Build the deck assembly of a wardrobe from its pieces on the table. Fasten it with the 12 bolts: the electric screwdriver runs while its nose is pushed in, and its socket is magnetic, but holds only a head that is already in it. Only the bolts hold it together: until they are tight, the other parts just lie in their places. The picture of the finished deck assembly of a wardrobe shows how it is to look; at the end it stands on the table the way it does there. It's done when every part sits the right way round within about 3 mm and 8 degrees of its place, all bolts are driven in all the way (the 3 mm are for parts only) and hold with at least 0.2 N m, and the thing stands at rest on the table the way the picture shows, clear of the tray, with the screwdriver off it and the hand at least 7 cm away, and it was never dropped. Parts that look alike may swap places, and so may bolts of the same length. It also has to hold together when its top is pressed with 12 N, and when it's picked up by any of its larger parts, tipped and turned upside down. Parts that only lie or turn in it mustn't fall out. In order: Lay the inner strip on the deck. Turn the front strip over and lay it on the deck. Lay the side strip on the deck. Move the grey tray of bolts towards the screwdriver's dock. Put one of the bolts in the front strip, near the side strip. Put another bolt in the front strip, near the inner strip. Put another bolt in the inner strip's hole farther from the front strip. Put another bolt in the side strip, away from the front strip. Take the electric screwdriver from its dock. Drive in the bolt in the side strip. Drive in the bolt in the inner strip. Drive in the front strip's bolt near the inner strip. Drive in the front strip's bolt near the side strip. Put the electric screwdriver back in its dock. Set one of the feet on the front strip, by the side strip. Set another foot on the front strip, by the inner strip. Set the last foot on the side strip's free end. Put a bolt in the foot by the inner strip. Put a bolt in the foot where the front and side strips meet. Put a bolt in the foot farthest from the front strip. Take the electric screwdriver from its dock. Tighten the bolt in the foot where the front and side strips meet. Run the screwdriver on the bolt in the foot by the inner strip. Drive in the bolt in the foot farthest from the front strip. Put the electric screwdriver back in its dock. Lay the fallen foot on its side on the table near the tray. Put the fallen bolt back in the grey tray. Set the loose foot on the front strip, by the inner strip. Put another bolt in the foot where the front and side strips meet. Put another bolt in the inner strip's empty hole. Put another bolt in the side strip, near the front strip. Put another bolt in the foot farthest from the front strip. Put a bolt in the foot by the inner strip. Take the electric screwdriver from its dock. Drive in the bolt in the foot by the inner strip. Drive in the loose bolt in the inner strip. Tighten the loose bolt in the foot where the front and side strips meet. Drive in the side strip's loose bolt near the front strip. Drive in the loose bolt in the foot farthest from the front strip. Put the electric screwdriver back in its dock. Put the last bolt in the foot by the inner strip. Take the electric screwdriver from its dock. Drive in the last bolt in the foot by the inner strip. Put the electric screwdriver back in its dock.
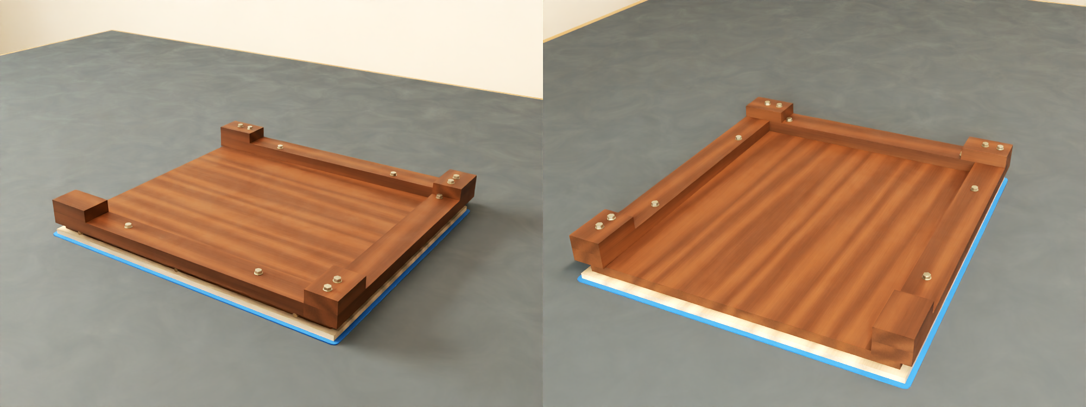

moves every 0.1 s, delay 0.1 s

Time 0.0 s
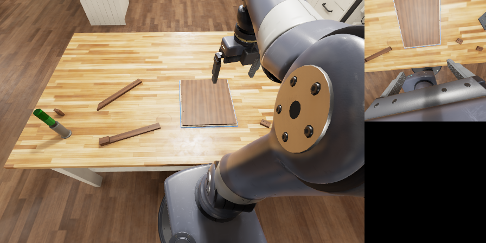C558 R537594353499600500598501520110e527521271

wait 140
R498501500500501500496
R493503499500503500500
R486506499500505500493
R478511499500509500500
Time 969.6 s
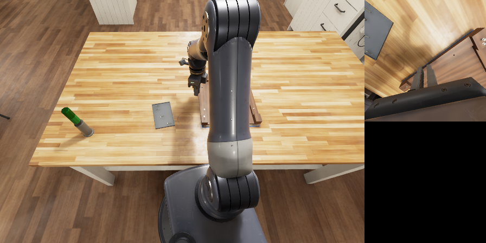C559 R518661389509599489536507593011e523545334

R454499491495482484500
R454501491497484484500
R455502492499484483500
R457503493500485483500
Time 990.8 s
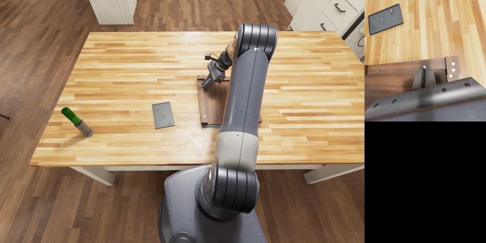C559 R530669409449585489479500598006e548567350

R500500499501500500514
R500499499501500500505
R501499499500500500500
hold
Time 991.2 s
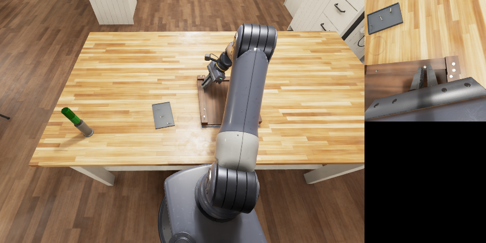C559 R530669409449585489479500598011e548567350

hold
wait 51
R500499500
R500496500
R499493498
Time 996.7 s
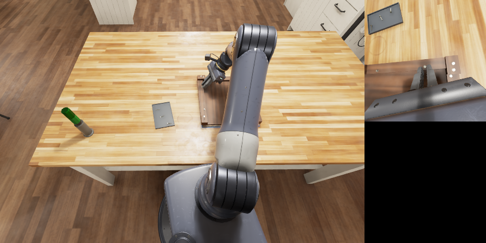C559 R531669410449585489479500598011e548567350

R496489494498499498500
R491486490494499495500
R484484483490498490500
R478485476487497486500
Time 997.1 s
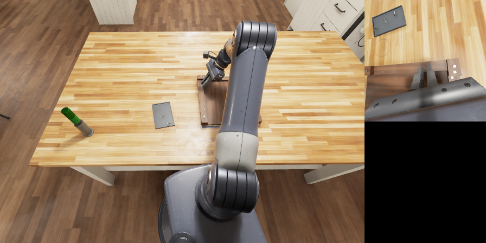C559 R528665408452586485478505597011e546564349

R473488468486496481500
R470492461485496477500
R468495460487496474500
R468498463491496473500
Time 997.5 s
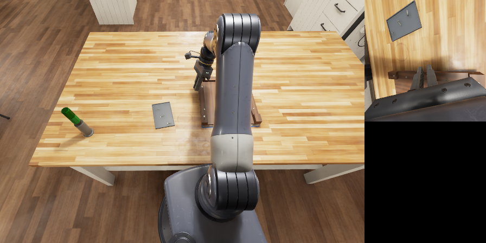C559 R517660394478591465478531593011e532558346

R467500465495495471500
R468500466500495471500
R468499466504495471500
R470499467508494472500
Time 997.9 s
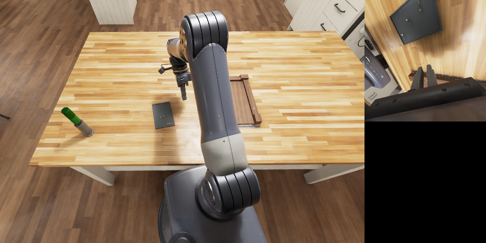C559 R501660377525588459491545589011e506555338

R469501469512493473500
R469504471515493476500
R470508474518492479500
R471511477520491482500
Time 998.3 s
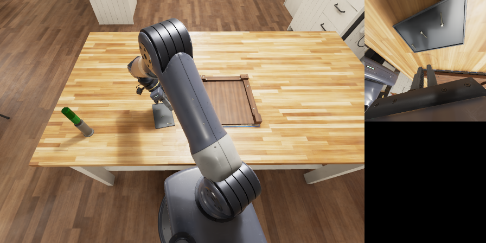C559 R490661365558578476497532595011e491556330

R474514479519492486500
R479514482516493490500
R486511487511495493500
R492506492507497496500
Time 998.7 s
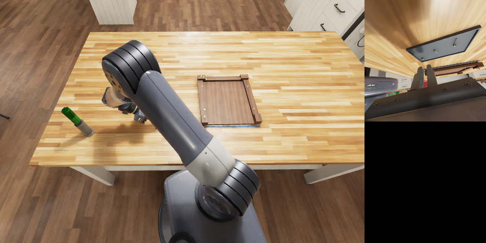C559 R478667356576565505489506599011e474562320

R497503496
hold
hold
hold
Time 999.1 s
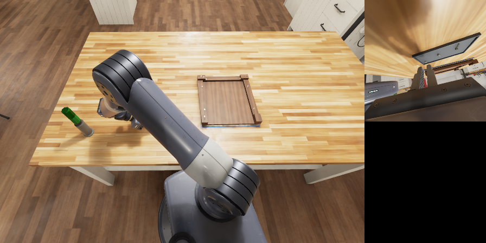C559 R476669354578562511486500599011e471565318

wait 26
R503500500
R507501501
R513503501
R517505502500499500500
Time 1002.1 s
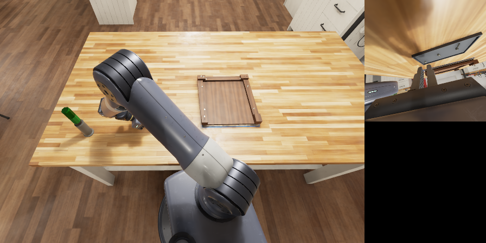C559 R477669354578562511486500599011e471564318

R518506502
R516506502
R511505501
R508505500
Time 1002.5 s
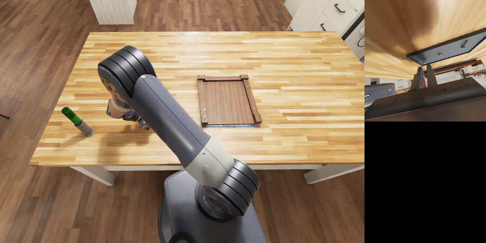C559 R484672355578562512485500599011e473564321

R505504500
R503503500
hold
R501500500
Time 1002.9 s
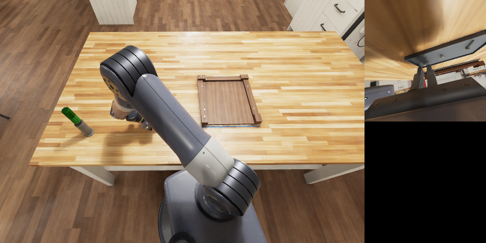C559 R486674356578561511485500599011e473565322

R501499500500500500503
hold
R501500499500500500495
hold
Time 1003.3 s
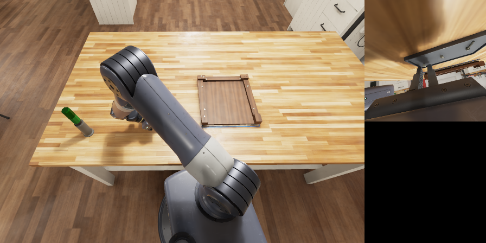C559 R486674356578561511485500599013e473565322

hold
R501499500
hold
R500499501
R500500501
R500501500
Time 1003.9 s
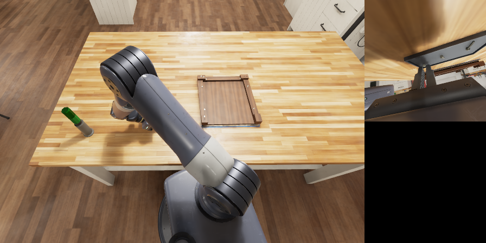C559 R486674356578561511485500599008e473565322

R500502499
R501502499
R501501500
hold
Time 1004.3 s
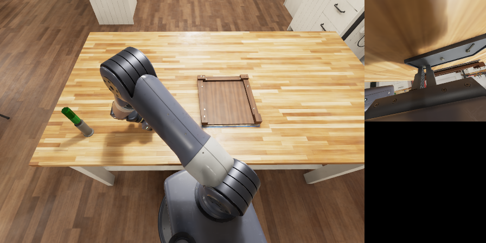C559 R486675356578561511485500599008e473566322

R501500500
R501500500500500501492
hold
R501500499
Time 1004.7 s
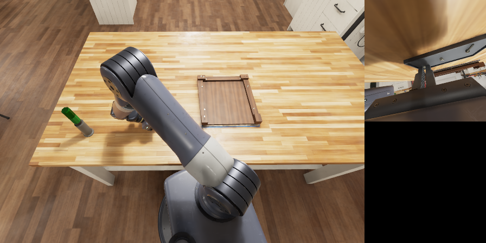C559 R486675356578562511485500599006e473566322

hold
hold
hold
hold
R501500500500500500500
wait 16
R502498500
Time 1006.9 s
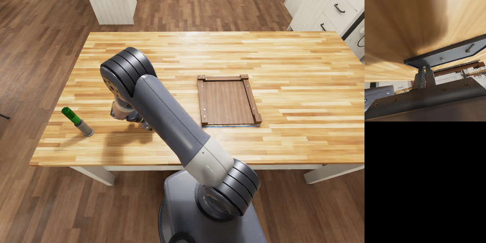C559 R486675356578561511485500599006e473566322

R502495500
R503489500498501502500
R506484499494502503500
R512479497488505507500
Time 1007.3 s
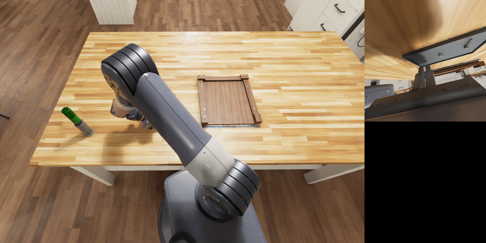C559 R487671356577564508486504599006e476562322

R517477495483508511500
R522478494479510517500
R526482494477512522500
R528488494479512527500
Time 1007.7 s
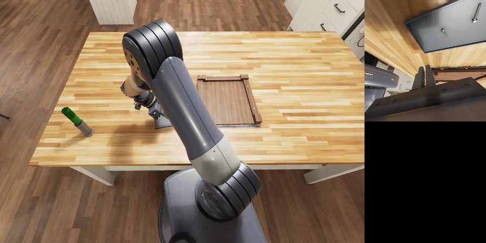C559 R494663354562576482495527596006e488552324

R528493495482512531500
R527498496489511532500
R528500497495512533500
R529500499502512533500
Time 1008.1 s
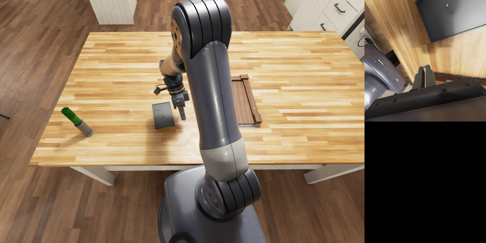C559 R506661352516588455493546589006e511544328

R529498501509513532500
R529497503516514529500
R529498505522515524500
R528500506523515518500
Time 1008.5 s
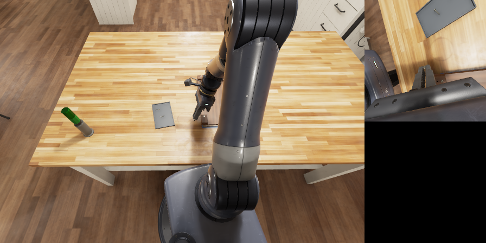C559 R520660354461590479497522598006e538535322

R527501507522514512500
R522503506518511507500
R515505503512507503500
R507505501506503501500
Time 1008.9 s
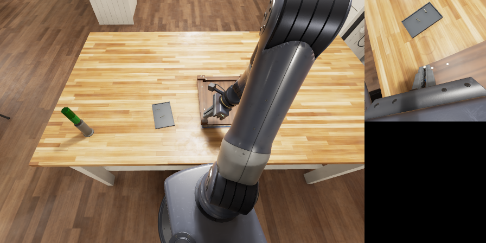C559 R529661357449586508512497599006e547534318

R502505499502501500500
R500503499
hold
R500500500
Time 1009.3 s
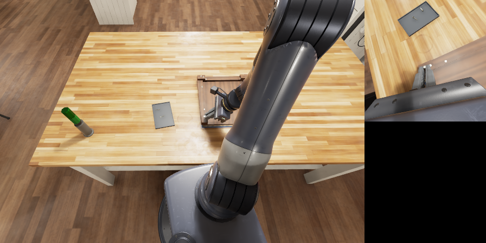C559 R530663357449585512514494599006e549535319

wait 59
R500501500
hold
R500501500
R501501500
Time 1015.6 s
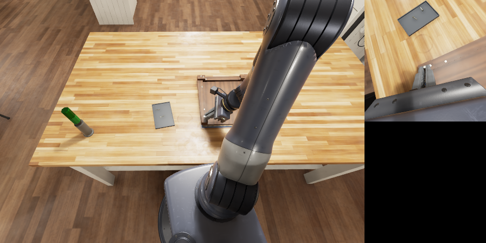C559 R530663357449585512514494599006e549535319

R501501500
R500501500
R500501501
R500501501
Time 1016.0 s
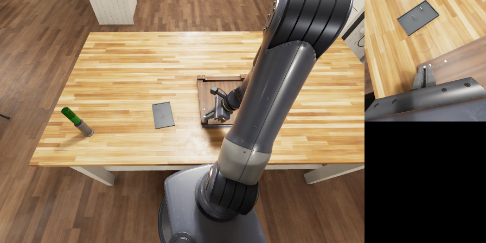C559 R530664357449585512514494599006e550535320

R500501500
R500501499
hold
hold
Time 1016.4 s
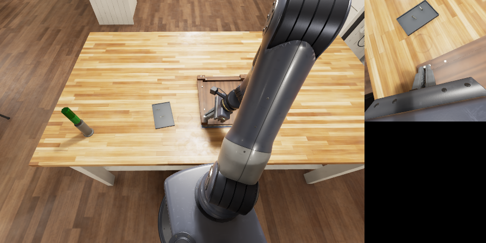C559 R530664358449585512514494599006e550536320

hold
hold
hold
hold
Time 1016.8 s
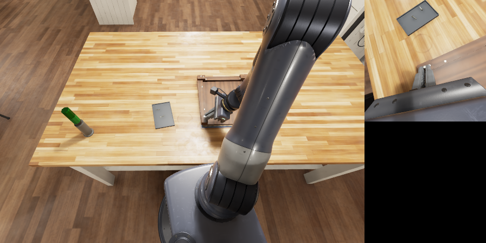C559 R530664358449585512514494599006e550536320

R500500500
R500498500
R500497500
R500498498
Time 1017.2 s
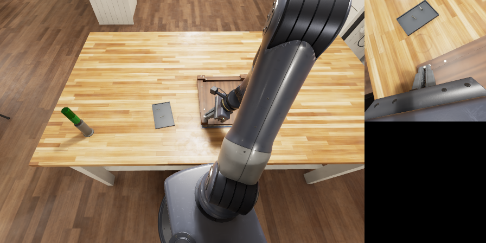C559 R530664358449585512514494599006e550536320

hold
R500501499
hold
R500502499
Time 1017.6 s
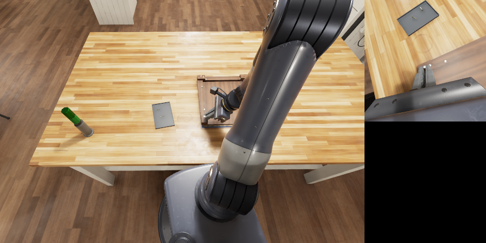C559 R530664357449585512514494599006e550535320

hold
R500501500
hold
hold
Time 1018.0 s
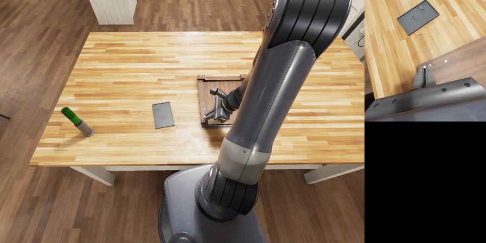C559 R530664357449585512514494599006e550536320

hold
hold
hold
hold
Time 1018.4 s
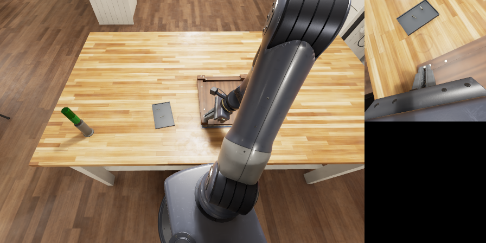C559 R530665357449585512514494599006e550536320

hold
R500501500
R500502500
R501503500
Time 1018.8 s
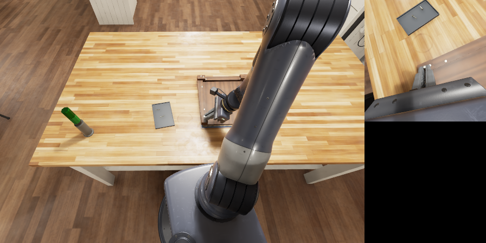C559 R530665357449585512514494599006e550536321

R501503500
R501502500
R501501500
hold
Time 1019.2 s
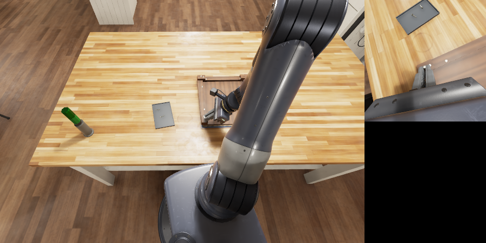C559 R530666357449585512514494599006e550537322

R501500500500500500515
R501500500500500500505
hold
hold
